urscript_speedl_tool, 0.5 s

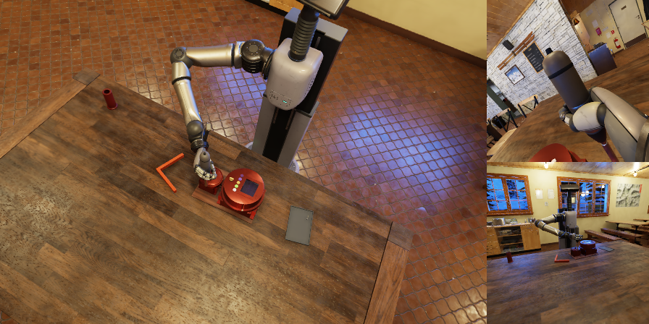R -5 960 524, 78 13 -61, -61 -1 -79, 0, tips 13 41 101, 18 46 104, 4 43 102, -10 41 100. Base. Camera 1168, 9 85 52, 100 -10 0

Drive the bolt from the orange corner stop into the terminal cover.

speedl(in_tool([-0.002, 0.001, 0.001, 0.00, 0.00, 0.00]), a=5)
rq_move(254)
set_thumb([0.000, 0.000, 0.000])
set_index([0.000, 0.000, 0.000])
set_middle([0.000, 0.000, 0.000])
set_ring([0.000, 0.000, 0.000])
set_base([0.000, 0.000, 0.000])
